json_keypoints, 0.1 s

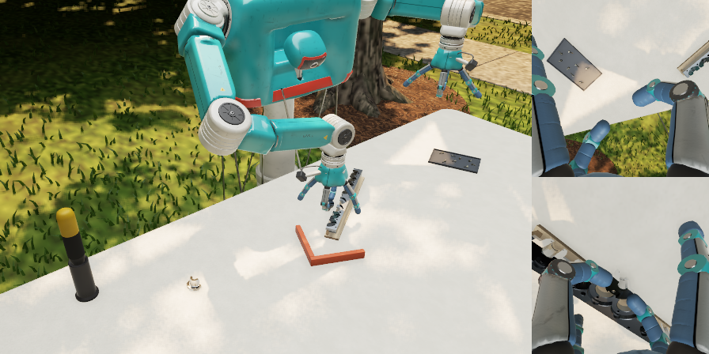R 354 -101 31, 0 0 -100, -52 86 0, 26, tips 0 -20 111, 78 0 121, 0 19 111, -77 0 121. L 378 270 263, 1 0 -100, 48 -88 0, 37, tips 0 25 111, 95 0 110, 0 -25 111, -96 0 109. Base. Camera 1056 -825 734, -68 50 -53, 59 81 0
{"right": {"points": [354.3, -100.7, 151.4, 366.1, -120.5, 31.5, 342.5, -81.5, 31.3], "thumb": [0.0, -20.0, 110.9], "index": [78.5, 0.0, 120.9], "middle": [0.0, 18.9, 111.5], "ring": [-77.2, 0.0, 121.0]}, "left": {"points": [377.0, 269.9, 383.4, 391.1, 245.3, 263.3, 364.0, 295.4, 263.4], "thumb": [0.0, 25.2, 111.3], "index": [95.1, 0.0, 109.6], "middle": [0.0, -25.2, 111.1], "ring": [-95.6, 0.0, 108.5]}, "base": [0.0, 0.0, 0.000]}

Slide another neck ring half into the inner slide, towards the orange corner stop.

{"right": {"points": [356.7, -103.2, 151.6, 364.7, -116.7, 31.7, 348.9, -90.5, 31.6], "thumb": [0.0, -14.3, 107.6], "index": [77.4, 0.0, 120.9], "middle": [0.0, 9.8, 107.0], "ring": [-74.9, 0.0, 121.7]}, "left": {"points": [376.8, 269.9, 383.4, 390.9, 245.4, 263.4, 364.0, 295.3, 263.4], "index": [96.2, 0.0, 108.5], "middle": [0.0, -25.3, 111.1], "ring": [-95.7, 0.0, 108.4]}}
